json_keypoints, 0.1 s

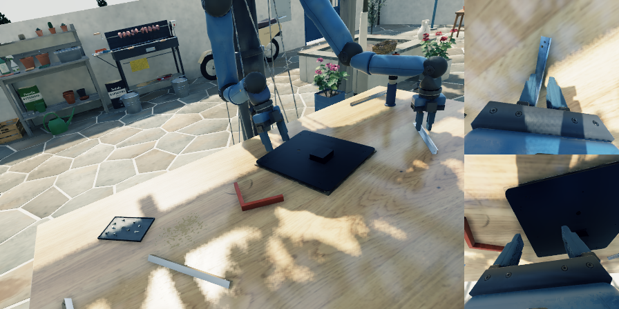R 420 -240 850, 34 7 -94, -21 98 0, 78. L 619 293 782, 0 0 -100, 70 72 0, 24. Base. Camera 1178 -762 1342, -80 36 -49, 48 86 -16
{"right": {"points": [379.6, -248.1, 962.6, 431.0, -287.6, 850.3, 409.9, -191.5, 850.0]}, "left": {"points": [618.3, 293.3, 901.7, 633.9, 309.0, 781.7, 603.2, 277.4, 781.7]}, "base": [0.0, 0.0, 0.000]}

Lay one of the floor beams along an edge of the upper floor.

{"right": {"points": [379.4, -248.1, 962.7, 430.9, -287.5, 850.4, 409.8, -191.5, 850.0]}, "left": {"points": [617.8, 293.2, 897.1, 633.7, 308.8, 777.1, 603.0, 277.2, 777.1]}}
